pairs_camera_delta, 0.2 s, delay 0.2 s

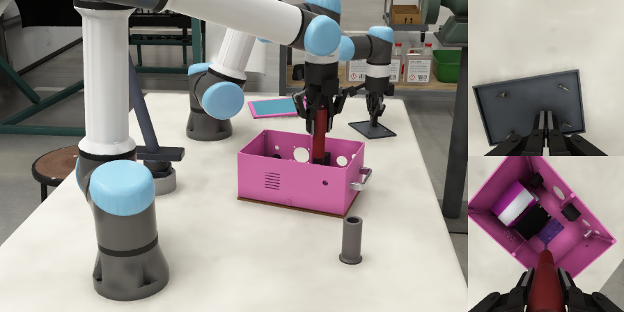R 199 -76 1444, 2 93 38, 93 -15 33, 37. L 453 -118 2007, 0 92 38, -12 -38 92, 2. Camera 690, -2 -92 -38

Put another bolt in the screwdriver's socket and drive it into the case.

R: position x=+0 y=+1 z=+2 grip=-10 | L: position x=+0 y=+0 z=+0 grip=-1
